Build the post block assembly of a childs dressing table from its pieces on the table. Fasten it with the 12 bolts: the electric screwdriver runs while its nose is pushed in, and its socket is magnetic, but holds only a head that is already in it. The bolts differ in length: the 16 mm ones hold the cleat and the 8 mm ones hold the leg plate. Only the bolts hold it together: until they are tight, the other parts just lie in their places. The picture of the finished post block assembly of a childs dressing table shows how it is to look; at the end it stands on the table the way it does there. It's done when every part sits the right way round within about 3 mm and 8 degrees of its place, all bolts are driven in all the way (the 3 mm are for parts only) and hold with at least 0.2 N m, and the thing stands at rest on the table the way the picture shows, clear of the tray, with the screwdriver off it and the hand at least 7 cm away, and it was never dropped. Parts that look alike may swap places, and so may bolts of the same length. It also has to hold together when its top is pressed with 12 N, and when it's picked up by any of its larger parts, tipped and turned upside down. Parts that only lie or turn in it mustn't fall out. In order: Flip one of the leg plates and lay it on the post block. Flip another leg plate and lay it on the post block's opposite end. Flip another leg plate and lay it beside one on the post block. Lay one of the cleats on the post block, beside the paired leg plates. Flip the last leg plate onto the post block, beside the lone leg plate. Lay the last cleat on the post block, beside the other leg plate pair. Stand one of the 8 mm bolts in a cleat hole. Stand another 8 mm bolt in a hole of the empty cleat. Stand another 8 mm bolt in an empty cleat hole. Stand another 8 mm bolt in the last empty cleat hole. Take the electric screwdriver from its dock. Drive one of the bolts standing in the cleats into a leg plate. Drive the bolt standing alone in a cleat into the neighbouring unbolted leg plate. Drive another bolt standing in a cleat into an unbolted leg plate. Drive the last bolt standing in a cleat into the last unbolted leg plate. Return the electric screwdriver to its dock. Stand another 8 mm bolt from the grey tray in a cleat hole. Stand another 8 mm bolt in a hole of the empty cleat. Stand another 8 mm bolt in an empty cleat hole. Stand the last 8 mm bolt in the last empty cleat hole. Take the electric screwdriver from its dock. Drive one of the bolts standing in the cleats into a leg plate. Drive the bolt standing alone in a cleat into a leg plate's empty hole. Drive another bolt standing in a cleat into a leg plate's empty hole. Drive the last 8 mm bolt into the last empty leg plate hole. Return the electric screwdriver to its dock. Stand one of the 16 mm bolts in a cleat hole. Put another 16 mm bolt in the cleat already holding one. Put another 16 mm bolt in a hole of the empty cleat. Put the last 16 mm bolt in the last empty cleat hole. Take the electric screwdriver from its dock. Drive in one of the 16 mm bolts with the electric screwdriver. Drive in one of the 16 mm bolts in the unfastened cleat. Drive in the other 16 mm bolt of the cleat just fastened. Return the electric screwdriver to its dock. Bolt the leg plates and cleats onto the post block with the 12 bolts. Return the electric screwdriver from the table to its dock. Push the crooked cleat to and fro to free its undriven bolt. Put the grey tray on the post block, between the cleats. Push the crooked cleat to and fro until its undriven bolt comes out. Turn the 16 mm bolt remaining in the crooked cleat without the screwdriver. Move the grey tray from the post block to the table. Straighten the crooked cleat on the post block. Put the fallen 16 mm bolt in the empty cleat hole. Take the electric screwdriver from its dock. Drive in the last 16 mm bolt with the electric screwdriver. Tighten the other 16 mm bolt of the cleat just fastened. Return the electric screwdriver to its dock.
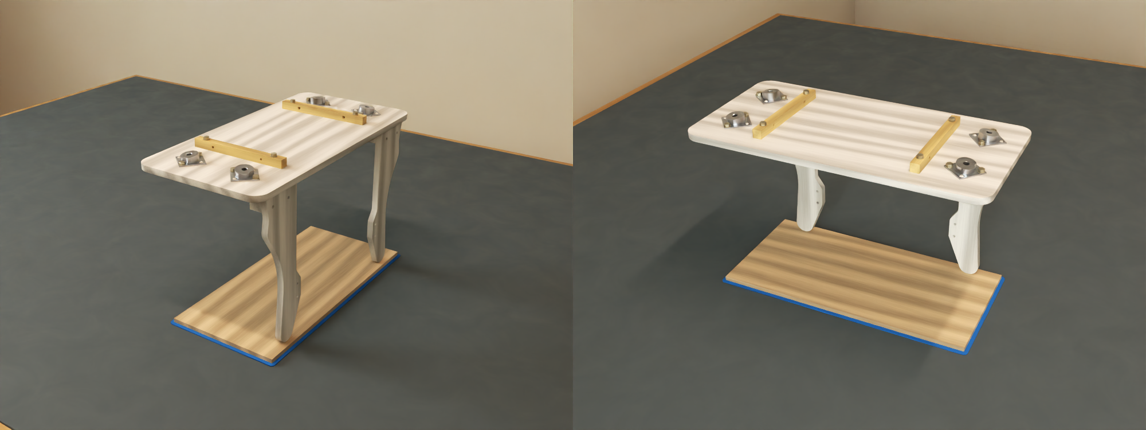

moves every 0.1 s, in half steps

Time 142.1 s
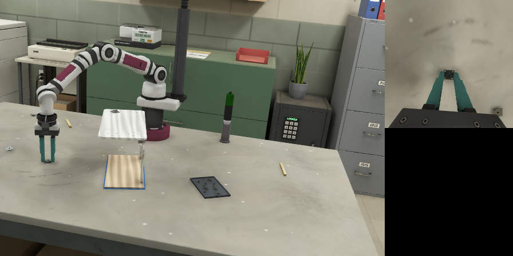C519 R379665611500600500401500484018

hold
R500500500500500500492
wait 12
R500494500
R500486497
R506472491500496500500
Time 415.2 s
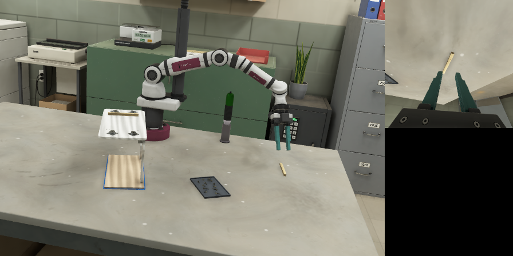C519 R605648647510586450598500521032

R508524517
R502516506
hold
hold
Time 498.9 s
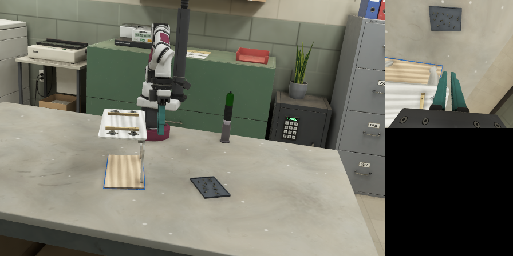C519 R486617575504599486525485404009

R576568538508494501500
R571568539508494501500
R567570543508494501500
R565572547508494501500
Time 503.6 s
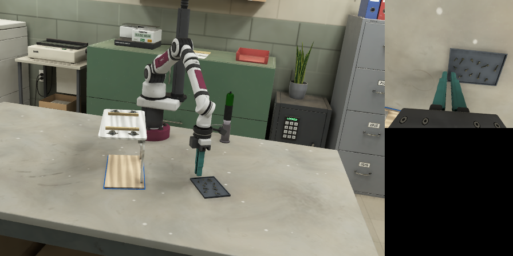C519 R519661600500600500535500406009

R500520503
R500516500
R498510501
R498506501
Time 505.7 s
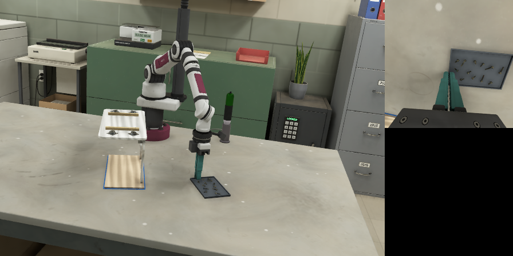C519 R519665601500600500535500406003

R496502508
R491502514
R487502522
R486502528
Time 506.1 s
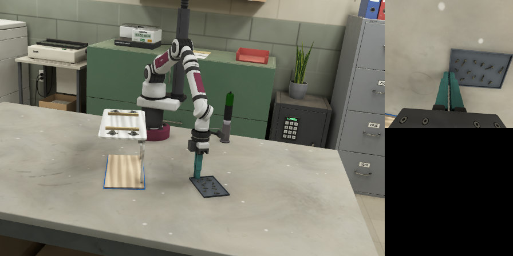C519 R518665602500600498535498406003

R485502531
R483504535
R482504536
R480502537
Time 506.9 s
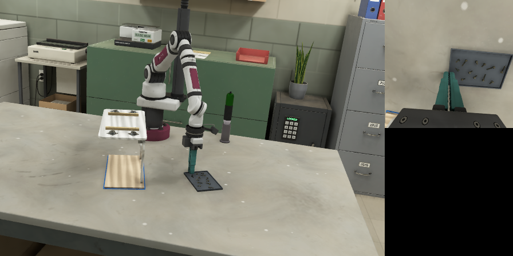C519 R513665612501600499535499406003

R496500511
hold
R498502507501498502514
R499502506501498502507
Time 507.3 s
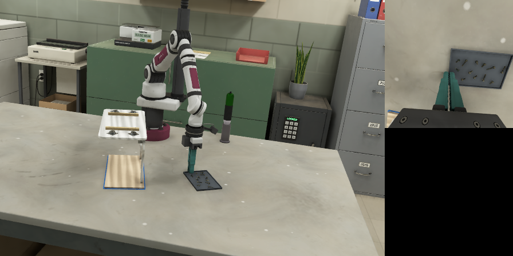C519 R512665613500600499535499406003

hold
hold
hold
hold
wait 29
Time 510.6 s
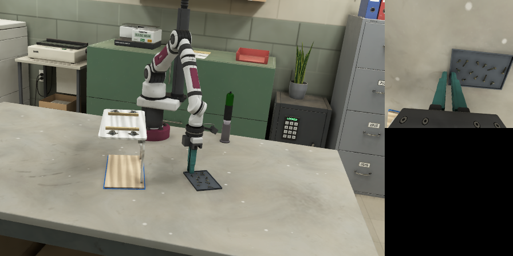C519 R512665614500600499536499407010

hold
hold
hold
hold
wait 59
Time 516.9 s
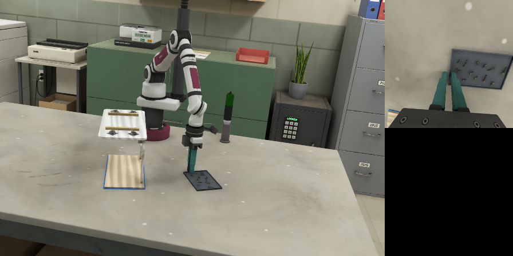C519 R512665614500600499536499407010

hold
hold
hold
hold
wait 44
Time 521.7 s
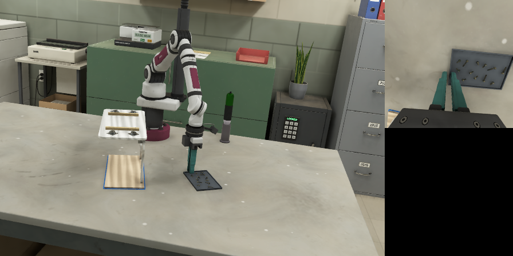C519 R512665614500600499536499407010

hold
hold
hold
hold
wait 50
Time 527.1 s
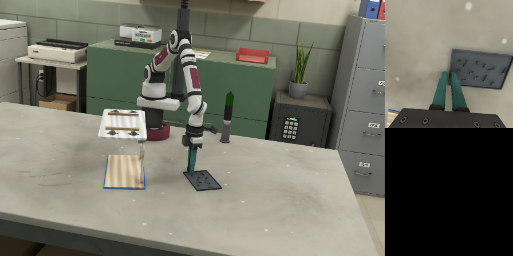C519 R512665614500600499536499407010

hold
hold
hold
hold
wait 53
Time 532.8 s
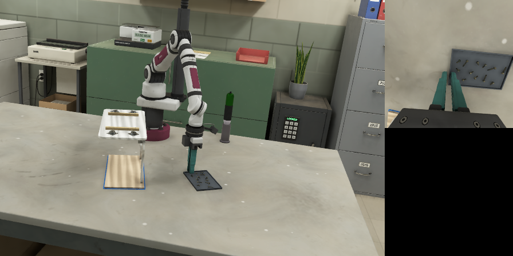C519 R512665614500600499536499407010

hold
hold
hold
hold
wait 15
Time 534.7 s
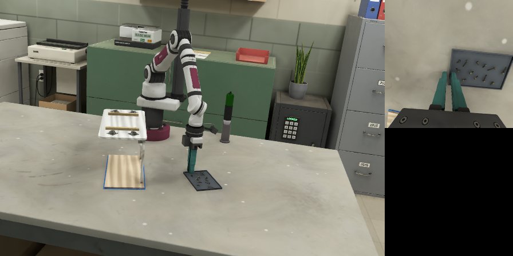C519 R512665614500600499536499407010

hold
hold
hold
hold
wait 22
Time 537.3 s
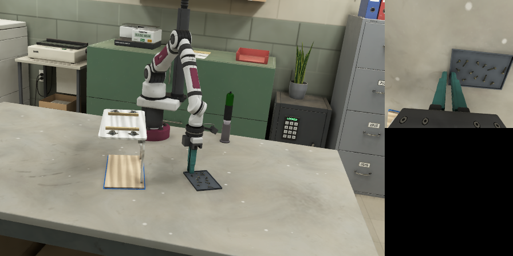C519 R512665614500600499536499407010

hold
hold
hold
hold
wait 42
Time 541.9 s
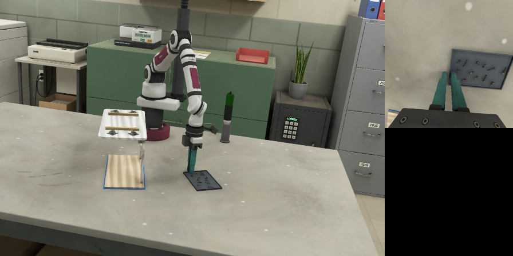C519 R512665614500600499536499407010

hold
hold
hold
hold
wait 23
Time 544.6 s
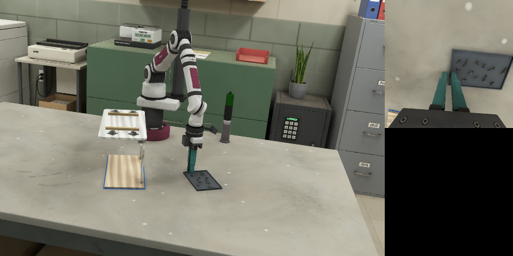C519 R512665614500600499536499407010

hold
hold
hold
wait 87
R498498501
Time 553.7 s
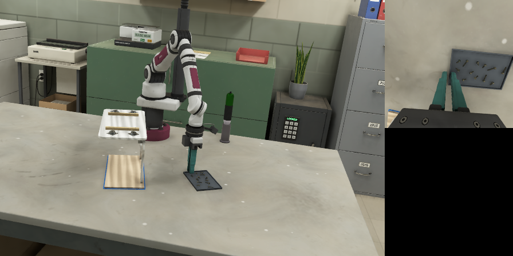C519 R512665614500600499536499407010

R498492501
R501486494500502500506
R507480482500506500500
R512476466501510502500
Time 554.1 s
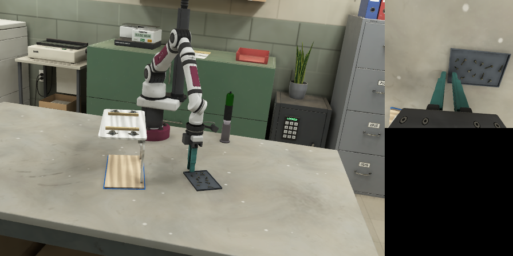C519 R513662612500600499534500406015

R517478445502516503500
R520482430501524504500
R523486421499530506500
R523488421498532507500
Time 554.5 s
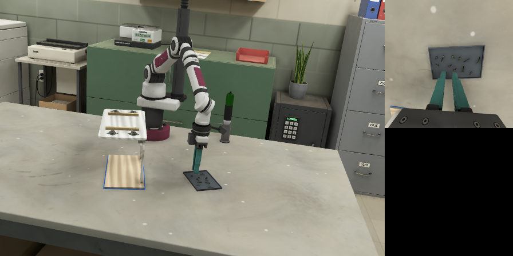C519 R517658599496600501518502402015

R522492429496532505500
R519498441495530504500
R513506458497522502500
R510512473497514502500
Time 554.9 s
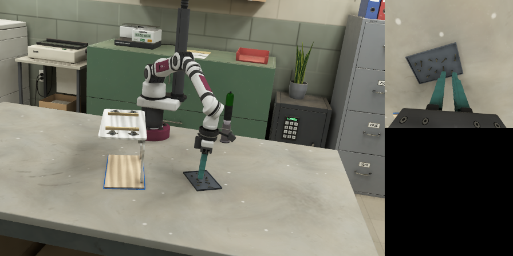C519 R521657587493600501498501400015

R505516486497508500500
R501514494497504500500
hold
hold
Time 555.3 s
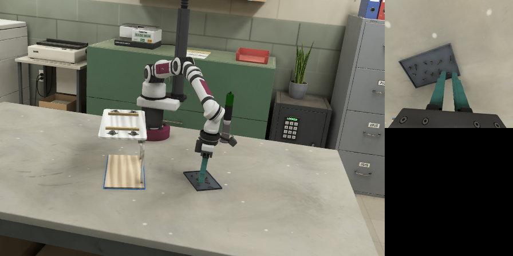C519 R521660585492600500494500400015

hold
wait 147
R500502500500500500496
R500506500
R501510502500498500500
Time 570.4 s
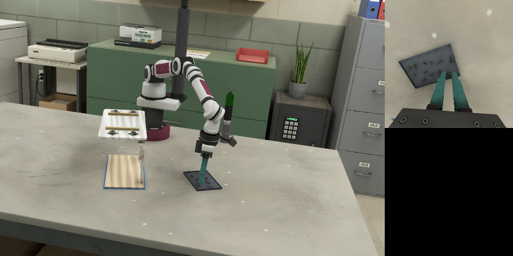C519 R521660585492600500494499400011

R501516502
R501520502500498500500
R500518500
R500512500
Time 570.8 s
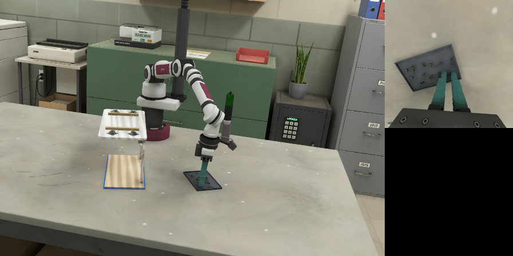C519 R521664585492600500495500400011

R500506500
R500504500
hold
R500502500500500500488
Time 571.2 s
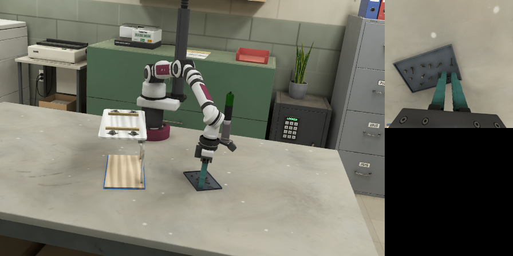C519 R521665585492600500495499400012

hold
hold
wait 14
R500500500
R500496500
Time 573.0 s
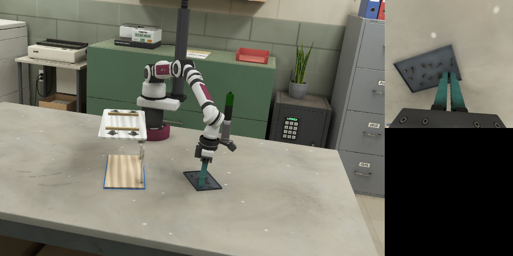C519 R521665585492600500495499400006

R497488500
R488478504505500496500
R477472509511500494500
R464468519518502491500
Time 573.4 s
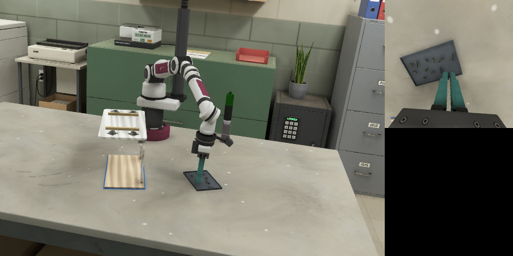C519 R518660587495600505495504400006

R454466529523502488500
R451462539528502481500
R456458548531500477500
R463452550531500475500
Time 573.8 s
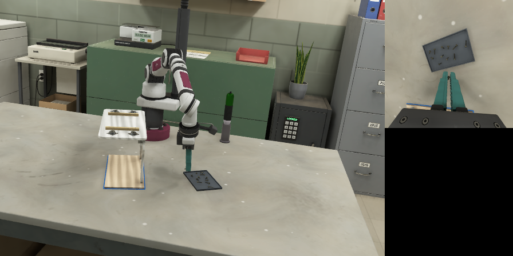C519 R510653593507598521496521402006

R470446550529500471500
R478442544525500469500
R485438541521498467500
R487436537517498465500
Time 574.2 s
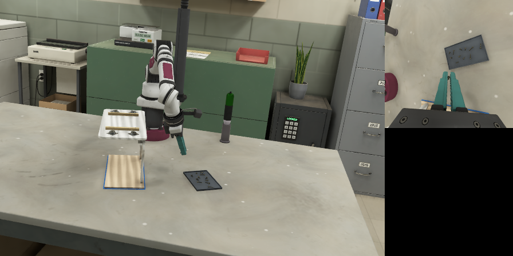C519 R504639603530588538503538408006

R488434531514500462500
R488434521510502460500
R487434512506504461500
R481436502501506462500
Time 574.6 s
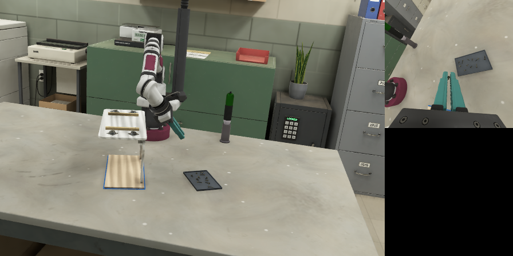C519 R501626607553574541512541410006

R476440491500508463500
R471444481495510464500
R464450475491510464500
R455458466487514465500
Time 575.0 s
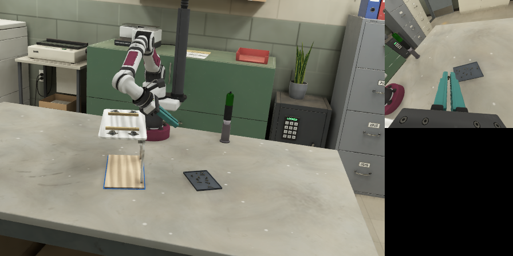C519 R495614603573559533515533407006

R445464459485516466500
R434468454483518470500
R425470453481518472500
R418476454478518474500
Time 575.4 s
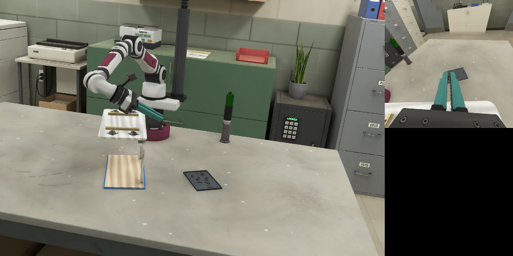C519 R483608595586547519510521403006

R414482454476520478500
R421494461480518483500
R434504472483514488500
R455516483487510492500
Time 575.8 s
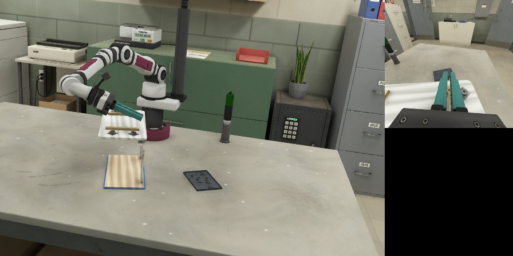C519 R467607587593536503501506400006

R474524492492506496500
R489522496
R497516500
hold
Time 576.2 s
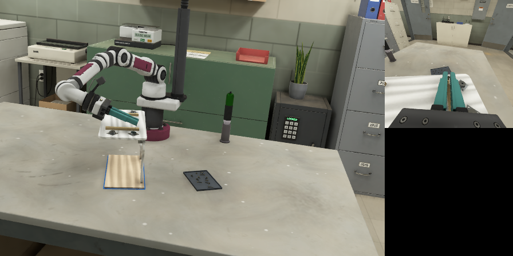C519 R463611586594534499498502400006

hold
hold
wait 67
R498502501497500500500
R497504500496500501500
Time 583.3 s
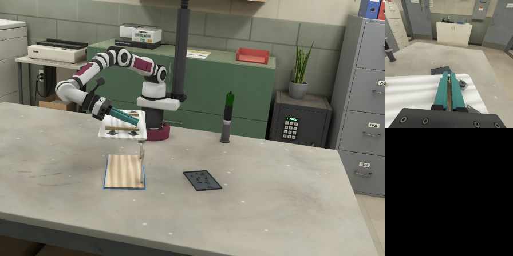C519 R463611586594534499498502400006

R497506500
R497508500498498501500
R498508501
hold
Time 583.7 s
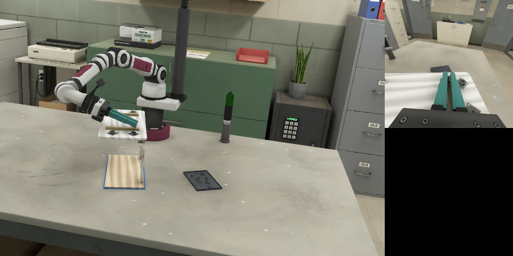C519 R463612586594534499499500400006

R501504502
hold
R500502500
hold
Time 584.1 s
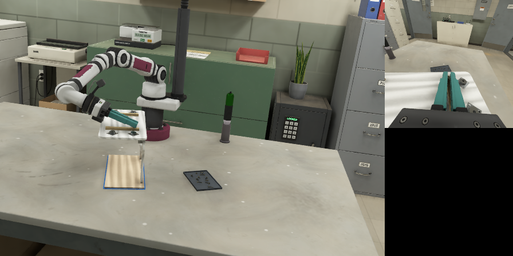C519 R463613586594535499499500400006

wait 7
R500502500
hold
hold
R500500500500500500515
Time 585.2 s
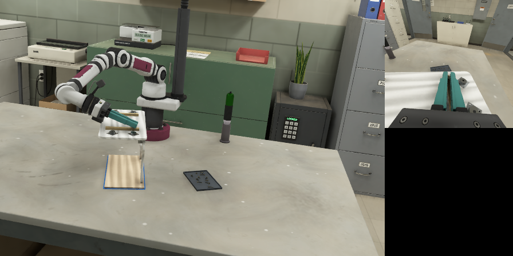C519 R463613586594535499499500400006

R500500500500500500507
hold
hold
hold
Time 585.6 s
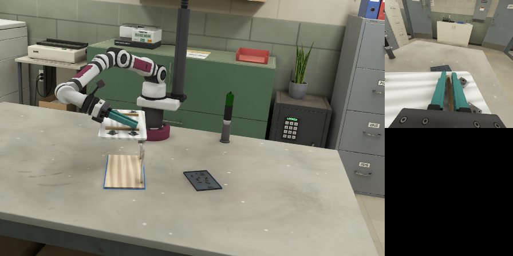C519 R463613586594535499499500400013

hold
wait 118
R500496500
R498490501
R496480501
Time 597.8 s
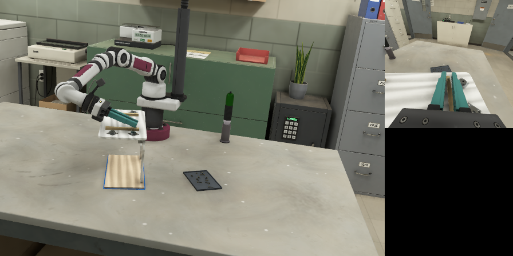C519 R463612586594535499499500400013

R492470503
R503464510504498502500
R515464521506494505500
R535474534510490510500
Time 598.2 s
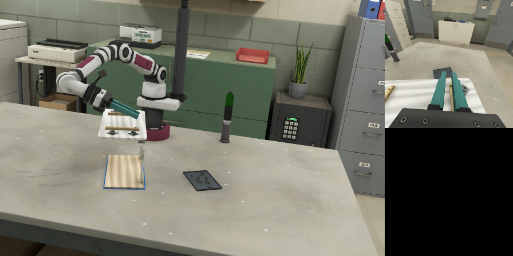C519 R464605589593537502501503400013

R551488542514486515500
R562508546514482522500
R565526547510478527503
R559538543507476530500
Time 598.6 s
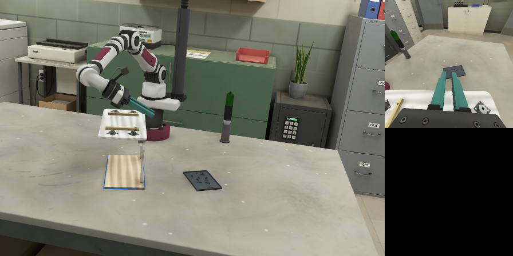C519 R475607597586549515511511401013

R553544538504476529500
R547550533503476530500
R543554528500476530500
R538556524497476530500
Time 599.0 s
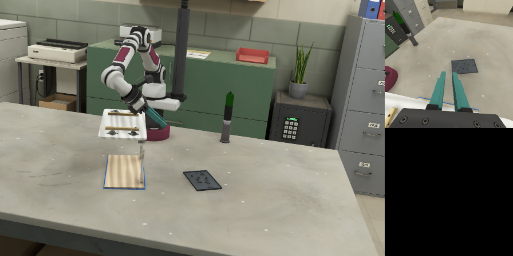C519 R486618605567568530526516405016

R533554521494476529500
R530552517491476529500
R530550513490476527500
R530548507489476526500
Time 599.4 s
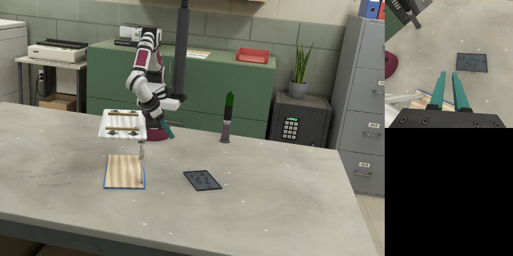C519 R492628608549580536538517409016

R528548501487476527500
R529546499485476526500
R530542497482476523500
R531540495481476522500
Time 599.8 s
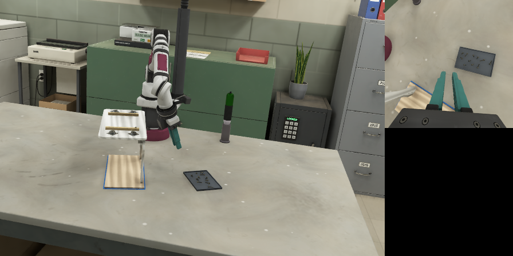C519 R499639608525591533552516416016

R533540491480476520500
R538538487480476517500
R541536485479474515500
R545532484476474515500
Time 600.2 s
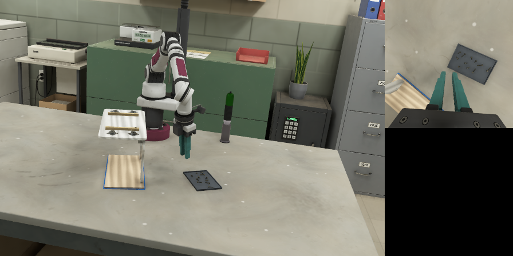C519 R507647606507597522566512426016

R549528486477474512500
R552526489477474509500
R554526489476472508500
R557526490476474505500
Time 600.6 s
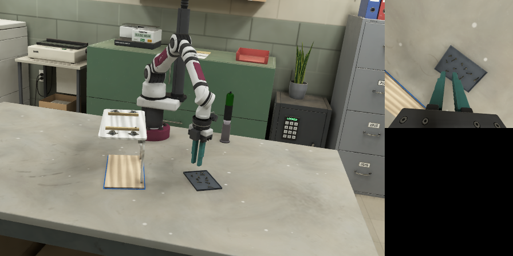C519 R518653603497600506579506438016

R560524490478476504500
R551524495483480500500
R537526500487486500500
R518524501493492500500
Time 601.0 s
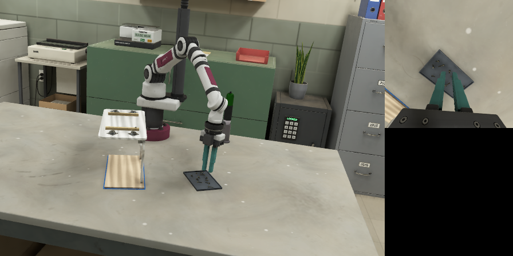C519 R527658603496600495586501449016

R507516500
R503508500
hold
hold
hold
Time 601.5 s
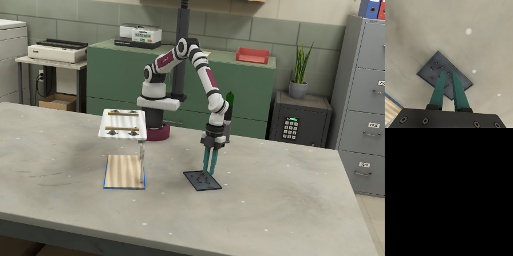C519 R528660603496600494586500449016

hold
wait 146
R500500500500500500495
R500502500
R500506500
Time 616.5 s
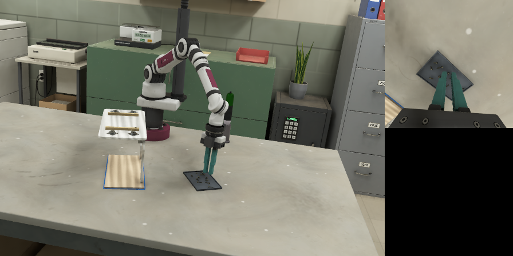C519 R528660603496600494586500449011

R500512500
R500518500500502500500
R498518501
R498516501
